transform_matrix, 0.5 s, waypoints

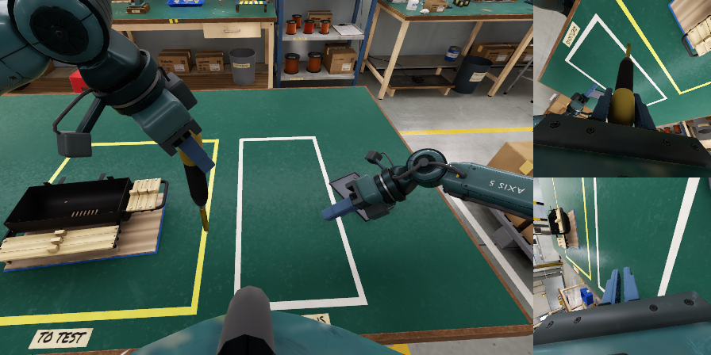R 445 -163 69, 5 73 -68, 29 -66 -69, 8. L 409 81 281, 21 -31 -93, 82 58 -1, 35. Base. Camera 110 -4 530, 70 -4 -71, -6 -100 0
right matrix: 0.957 0.287 0.052 0.445 0.158 -0.660 0.734 -0.163 0.245 -0.694 -0.677 0.069; gripper: 0.008
left matrix: -0.538 0.816 0.211 0.409 0.754 0.577 -0.313 0.081 -0.377 -0.010 -0.926 0.281; gripper: 0.035
base: 0.000 0.000 0.000

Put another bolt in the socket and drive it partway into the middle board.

right matrix: 0.883 -0.465 0.067 0.478 -0.417 -0.708 0.570 -0.195 -0.217 -0.531 -0.819 0.067
left matrix: -0.746 0.591 0.308 0.420 0.547 0.807 -0.223 0.181 -0.380 0.003 -0.925 0.285; gripper: 0.000
